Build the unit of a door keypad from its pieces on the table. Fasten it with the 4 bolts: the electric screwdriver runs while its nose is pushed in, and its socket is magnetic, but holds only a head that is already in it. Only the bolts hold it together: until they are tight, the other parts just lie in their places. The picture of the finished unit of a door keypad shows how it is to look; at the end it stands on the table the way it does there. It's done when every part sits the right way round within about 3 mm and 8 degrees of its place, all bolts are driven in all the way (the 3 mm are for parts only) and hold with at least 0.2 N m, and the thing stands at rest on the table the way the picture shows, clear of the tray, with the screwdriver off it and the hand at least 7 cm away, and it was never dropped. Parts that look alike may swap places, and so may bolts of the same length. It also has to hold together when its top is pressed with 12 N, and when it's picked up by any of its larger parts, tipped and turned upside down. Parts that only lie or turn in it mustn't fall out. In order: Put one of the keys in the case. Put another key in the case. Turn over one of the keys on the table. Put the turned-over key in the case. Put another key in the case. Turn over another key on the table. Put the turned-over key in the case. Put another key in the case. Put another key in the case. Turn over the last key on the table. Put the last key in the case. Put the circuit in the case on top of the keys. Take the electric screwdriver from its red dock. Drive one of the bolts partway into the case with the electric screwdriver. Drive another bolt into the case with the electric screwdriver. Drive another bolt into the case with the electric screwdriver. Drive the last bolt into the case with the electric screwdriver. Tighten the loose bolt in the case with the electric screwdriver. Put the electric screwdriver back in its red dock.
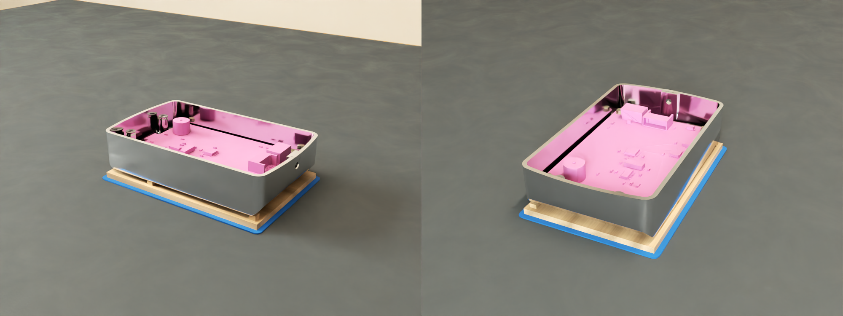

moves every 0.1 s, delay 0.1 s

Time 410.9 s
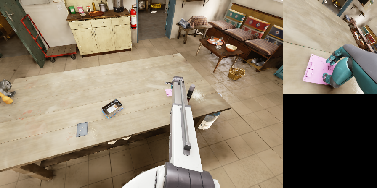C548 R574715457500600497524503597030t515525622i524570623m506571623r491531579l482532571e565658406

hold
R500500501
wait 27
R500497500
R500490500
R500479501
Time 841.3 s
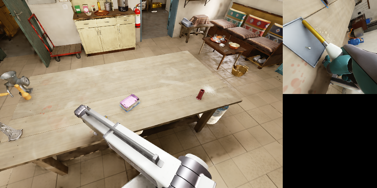C547 R422727357492592462597515517000t537565602i519531575m505529574r492525572l479527571e420667353

Rr501502480
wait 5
R502499501500500501500r500502480
R502498501500500502500
R500498502500502504500
R498498502500504507500
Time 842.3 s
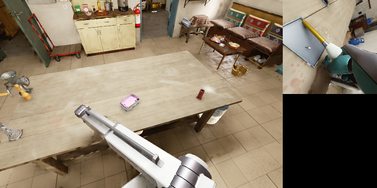C547 R422726357490592462597517517000t537565602i519531575m505529574r492525572l479527571e422667353

R497499502500505509500
R497498502500506511500
R496498502501507511500
R496497502501507511500
R496497502500506511500
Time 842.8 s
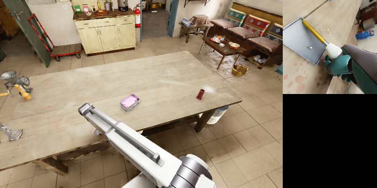C547 R419726358471589465594533508000t537565602i519531575m505529574r492525572l479527571e429664354

R497497503500506511500t496508495
R497496503500507511500r499502480
R497496503500507511500
R497496503500506511500
R498497502500505510500m500501492l503500475
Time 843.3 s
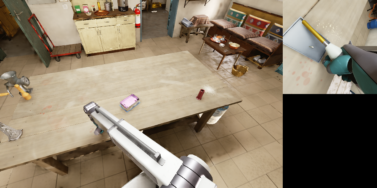C547 R417725358453583469587549499000t536565602i519531575m505529574r491525572l479527571e435662354

R499498502500504507500
R500498502500503504500
R500499502500502502500r500502480
hold
Rt497508495
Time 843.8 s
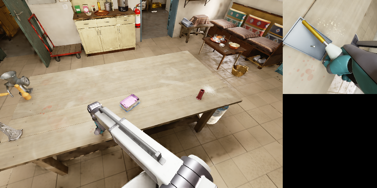C547 R415724359442577472581559495000t536565602i519531575m505529574r491525572l479527571e440661354

Rm501500492
hold
Rt498508495r501502479
hold
hold
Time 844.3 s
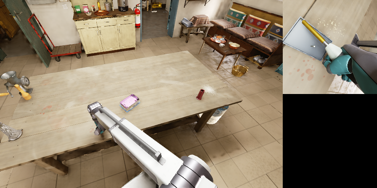C547 R415724359442577472581559495000t536565602i519531575m506529574r492525572l479527571e440661354

Rm500500492
hold
hold
hold
hold
Rr500502480
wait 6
R501499502500501501500l504501474
R500498502500503503500m500499492
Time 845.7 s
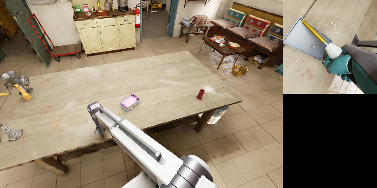C547 R415724359442577473580559495000t537565602i519531575m506529574r492525572l479527571e441661353

R499498503500504506500
R499497503500505508500
R499496503500506510500
R498496503500507512500l503500475
R498496503500508512500
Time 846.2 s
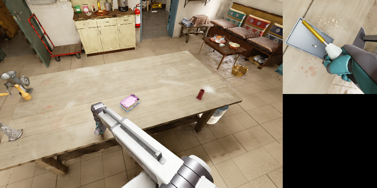C547 R413723360429567479570571489000t537565602i519531575m506529574r492525572l479527571e447661352

R498496504500508512500r499502480
R499496504499507512500
R499495503499507512500m500500492
R499495503499507512500
R500496504499507511500
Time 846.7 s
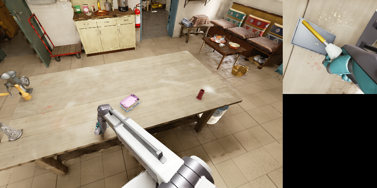C547 R411720361414550488551584483000t537565602i519531575m505529574r491525571l479527571e456663350

R500497503499506509500
R501497503499505507500r500502479
hold
Rt497508495
Rr501502480
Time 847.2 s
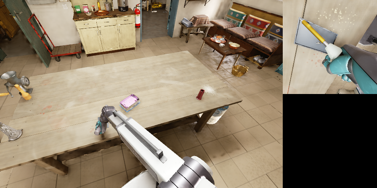C547 R410719362409541493542589481000t537565602i519531575m505529574r492525571l479527571e460664349

hold
Rl503500475
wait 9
Rr500502479
hold
hold
hold
hold
hold
hold
R501501501499500499500
R502501501499499497500
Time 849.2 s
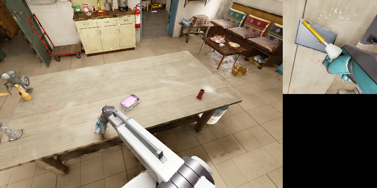C547 R410719362409541493542589481000t537565601i519531575m505529574r492525571l479527571e460664349

R502502501498497493500i501500479
R503503500498496490500
R503503500498495489500
R504504500498494488500
R504504500498494487500l504501474
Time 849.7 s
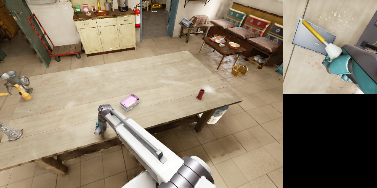C547 R412721361418555485557581484000t537565601i519531575m505529574r492525571l479527571e454662351

R504503499499494487500
R505503500499494487500
R505502500498494487500i500500479
R505502500498494487500r500502480
R505502500499495488500
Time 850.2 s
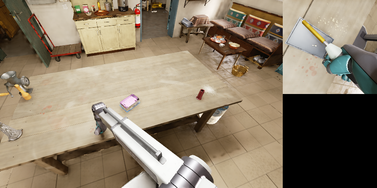C547 R414723359432570476573568490000t537565601i519531575m505529574r492525571l479527571e447661353

R504501500499496491500
R503501500499498494500
R502500501500499496500l503500475
R502499501500500498500m501501493
hold
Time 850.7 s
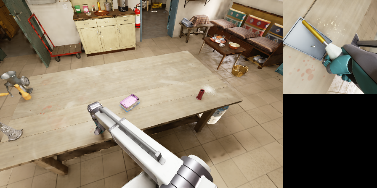C547 R415724359442577472581559495000t537565601i519531575m505529574r492525571l479527571e441661353

Rt496508495l503500475
hold
hold
hold
hold
Rm500500492
hold
Rt497508495
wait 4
Rt498508495
hold
Ri500500479
Rm500500492
hold
hold
R502500501500500498500
R503500500500498495500
R503501500500496492500
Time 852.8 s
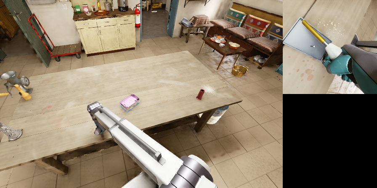C547 R416725359445579471583556496000t537566601i519531575m506529574r492525571l479527571e439661353

R504501500499495490500
R504501499499495489500
R505501500499494488500
R506500500500494487500
R506500500500494487500
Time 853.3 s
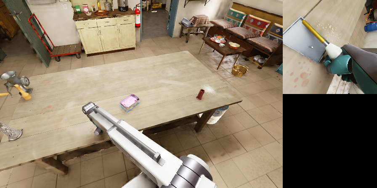C547 R418726358465587466592539505000t537566601i519531575m506529574r492525571l479527571e431663354

R506500500499494488500m500499493
R505500500499494488500
R505500501499494488500
R505500501500494490500l504501474
R504500501500496492500
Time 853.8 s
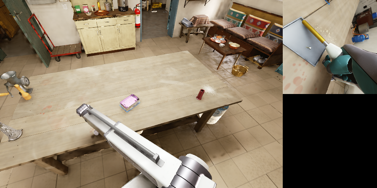C547 R422726357487592463597520515000t537566601i519531575m505529574r492525571l479527571e422666353

R502499501500498495500
R501499501
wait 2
Rl503500475
hold
Rt497508495
hold
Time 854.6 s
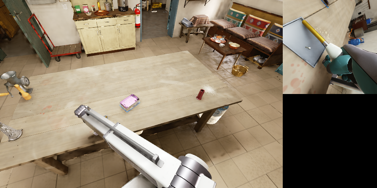C547 R422727357492592462597516517000t537566601i519531575m505529574r492525571l479527571e420667353

Rm500500493
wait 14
R501498500
R502497500
R501495498
R500493497500500501500
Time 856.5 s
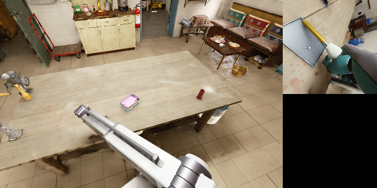C547 R422726357492592462597516517000t537566601i519531575m505529574r492525571l479527571e421667353

R498492496500500502500
R497492495500502504500
R495493496500504507500
R493494497501505510500
R492495498501506511500t496508496m500501493
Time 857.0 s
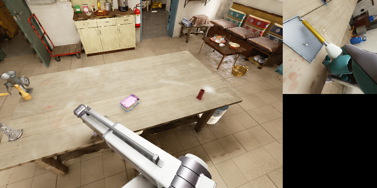C547 R421723355486592463597521515000t537566601i519531575m505529574r492525571l479527571e422663351

R493495498500506512500i499500479l503500475
R494496498500507512500
R494495498500507512500
R494495498500506511500
R494495498500505510500i500500479
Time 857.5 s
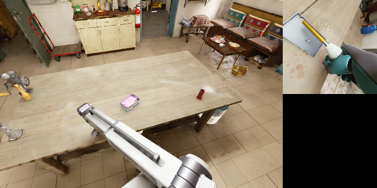C547 R415721353461586467590543503000t536565602i519531575m505529574r492525571l479527571e431659349

R496496498501504508500m500500493
R498497499501503505500
hold
Rt497509494
Ri501500479
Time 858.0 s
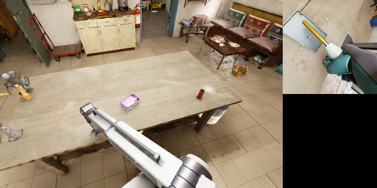C547 R413720352451582470586551499000t536565602i519531575m505529574r492525571l479527571e434658348

Rt498509494
hold
hold
hold
Rm501500493
hold
Rt497508495
hold
Ri500500479
Rm500499493
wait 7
Rm500500493l504501474
hold
hold
hold
hold
Ri499500479
hold
Rl503500475
hold
hold
Ri500500479
Rm499500493
hold
R501498502500502502500
R500498503500504505500m500500493
R499498505501506509500
R497497506501508512500
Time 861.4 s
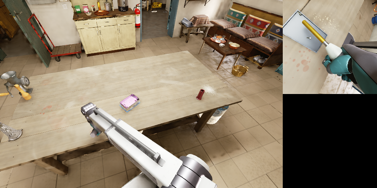C547 R412720353446579472583556496000t537565602i519531575m505529574r492525571l479527571e437657348

R496497506501509514500i501500479
R496497506501510515500m501500493
R497497507501511515500
R496496508502512515500
R496496509502512514500
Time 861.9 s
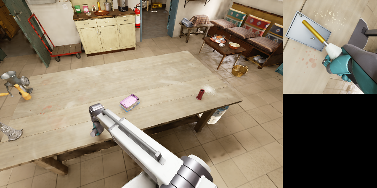C547 R409719356423563485564575484000t537565602i519531575m506529574r492525571l479527571e449659347

R495496509501512514500
R496496509501512513500
R497496508501511511500i500500479
R498496506501508508500
R499497504500505505500m500500493
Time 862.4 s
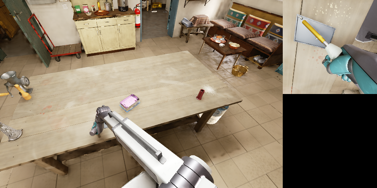C547 R406717361411545502543587476000t537565602i519531575m506529574r492525571l479527571e456661345

Rl503500475
hold
hold
hold
Rt497508496
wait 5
Rr499502480
Ri499500479
hold
Rt497508494
Rr500502480
hold
Ri500500479
hold
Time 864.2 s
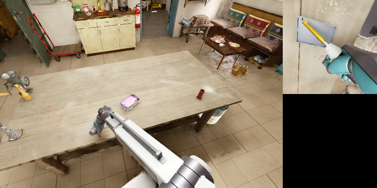C547 R405716362409541506538589474000t537566601i519531575m506529574r492525571l479527571e457662345

hold
hold
Rt497507496
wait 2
R501501501i501500479m499500493r501502480
R501503502
R501504504l504501475
R501503505m500500493
R502503504
R502503503
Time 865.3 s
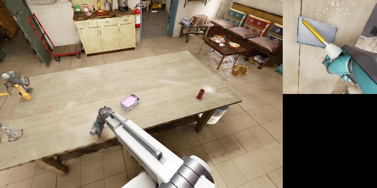C547 R405718363409540506538589474000t537566601i519531575m505529574r492525571l480527571e457663346

R502502503
R501501503i500500479r500502480
R501501502m501500493l503500475
R501501501
hold
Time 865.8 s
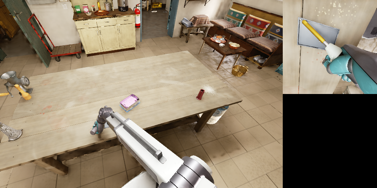C547 R406719364409541506538589475000t537566601i519531575m505529574r492525571l479527571e457665347

hold
R501500501499501500500
hold
hold
R501500501499500500500t497507496
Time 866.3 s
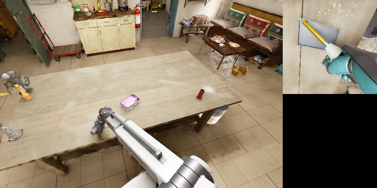C547 R406720364409541507538589475000t537566601i519531575m506529574r492525571l479527571e457665346

hold
hold
R501499501m500500493
Rr499502480
hold
hold
hold
hold
Rr500502480
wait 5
Ri499500479
Rr501502480
R503500500499499500500
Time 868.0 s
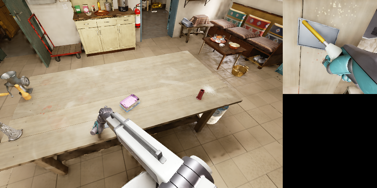C547 R406720364409541506538589475000t537565601i519531575m506529574r492525571l479527571e457665346

R505499499499496499500i500500479
R509499497499493499500
R512499497499491500500
R513499497499489500500
R514499497499489499500
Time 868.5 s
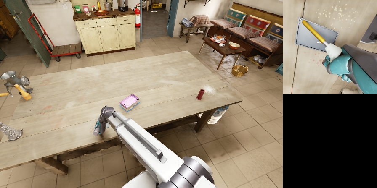C547 R410719362409541494541589481000t537565601i519531575m506529574r492525571l479527571e460665348

R514499498499489499500
R513499498499490499500r500502481
R511499499499492499500
R508500500499495499500m499501493
Rt498508496i501500479
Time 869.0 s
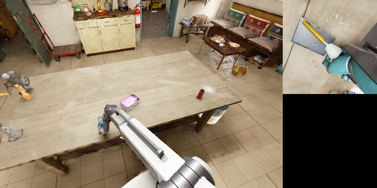C547 R415719360411541479544589487000t537565601i519531575m506529574r492525571l479527571e463665351

hold
Rm500500493
hold
hold
hold
Rt497509494i500500479m501500493
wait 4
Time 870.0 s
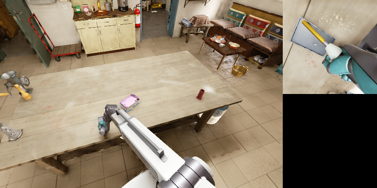C547 R416719360412541478544589488000t537565602i519531575m506529574r492525571l479527571e464665352

hold
Rl503500475
hold
hold
hold
Rr499502480
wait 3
Rm500499493
Rr500502481
R502500501499500498500
R502500501499499496500
R502501501500498493500
R503503500500496491500
R504503500501495489500r501502480
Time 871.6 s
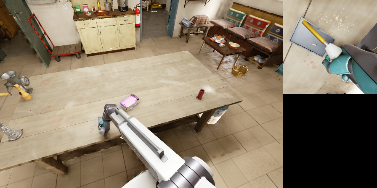C547 R416720359415547475550586490000t537565602i519531575m506529574r491525571l479527571e461664353

R504503500501495488500
R504503500501495487500
R505502500501494487500t496509495
R505502500501494487500l504501475
R505502501501495487500
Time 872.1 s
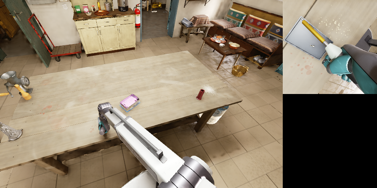C547 R418722358428562468566575499000t537565602i519531575m506529574r492525571l479527571e454662353

R504502501501495488500
R504501500501495489500
R504500500501496491500m500500494r500502481
R503500501501498493500t497509494
hold
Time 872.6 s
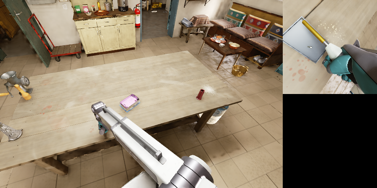C547 R421724358446576463579561508000t536565602i519531575m505529574r492525571l479527571e444661353

Rl503500475
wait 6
Rt498508495
hold
Rr499502481
hold
hold
hold
hold
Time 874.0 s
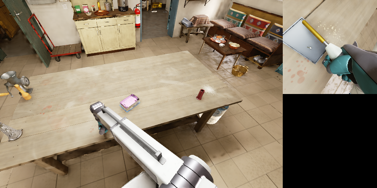C547 R421724358448577463580559509000t537565602i519531575m505529574r492525571l479527571e444661353

hold
Rr500502481
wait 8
R501498500r501502481
R501497499500500500500
R501495499t497509495
R500493497
R498492495
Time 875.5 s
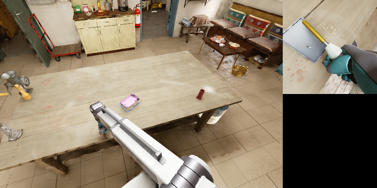C547 R421723357447577463580559509000t537565602i519531575m505529574r492525571l479527571e444660352

R497492493r500502481
R497492492
R497493491
R498494493
R499496495
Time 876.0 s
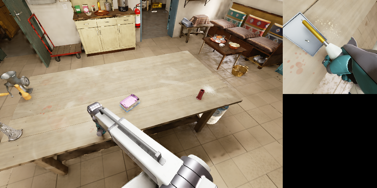C547 R419720353447577463580559509000t537565602i519531575m505529574r492525571l479527571e443658349

Ri499500479m500501494
hold
hold
Ri500500479r499502481
hold
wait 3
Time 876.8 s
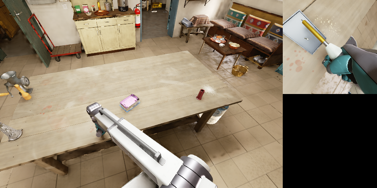C547 R419719352447577463580559508000t537565602i519531575m505529574r491525571l479527571e443657348

Rm501500494
Rt496509494r500502481
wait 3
Rm500500494
hold
Rt497508495i501500479
hold
hold
Rm500499494
Ri500500479
hold
Rr501502481
hold
Rt498508495
hold
hold
Rr500502481
hold
hold
Rt497507496
hold
hold
Rm499500493
Rr499502481
R501498501501499500500
R505498502501497499500
R511498504502494498500
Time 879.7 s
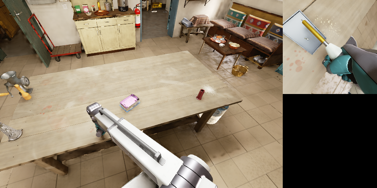C547 R419719352447577463580559509000t537565602i519531575m505529574r492525571l479527571e443657348

R519498508504490496500m500500494
R525497511505486494500
R528496513505483493500m501500494r500502481l504501475
R530495514505482493500
R530495516504482492500
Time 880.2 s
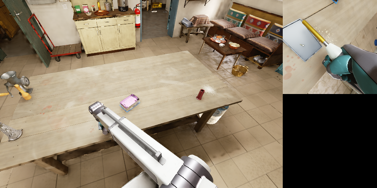C547 R431718356463583458580551532000t537565602i519531575m505529574r492525571l479527571e448655348

R529494518504483491500
R528493520503483490500
R528491521503483490500
R527490522503483489500l503500475
R527488522502483489500
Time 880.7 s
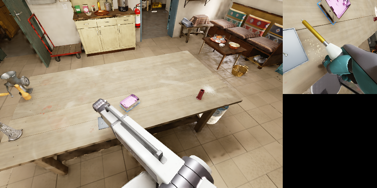C547 R446715366490589455573537558000t537565602i519531575m506529574r492525571l480527571e452653352

R525487523501483488500
R524486524501483488500
R522486524500484488500
R520485524499485487500
R519484525499485486500r501502481
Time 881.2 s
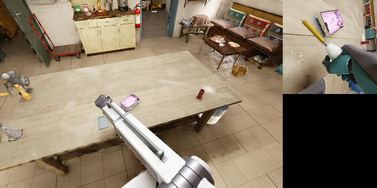C547 R460709377521587456559524577000t537565602i519531575m506529574r492525571l479527571e452651358

R517483526499485486500
R515482527498485486500
R513482527497486486500
R511483527496487486500r500502481
R509484527496487485500
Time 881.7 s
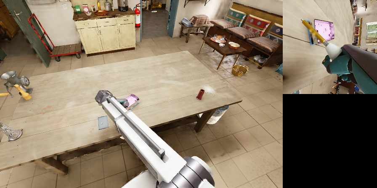C547 R468701389550577461544516588000t537565602i519531575m506529574r492525571l479527571e450650364

R507484527496488485500
R505484526495489485500
R503484525495489484500
R501485524494489484500
R499486524494490484500
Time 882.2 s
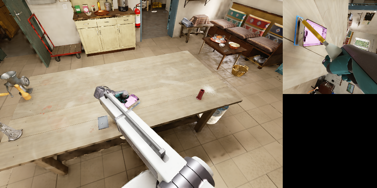C547 R472691404578554468528516595000t537565602i519531575m506529574r492525571l479527571e443652375

R497487524494491484500m500500494
R495488524493492484500
R494490524492492485500
R494492523493493486500i499500479r499502481
R495496520494494487500
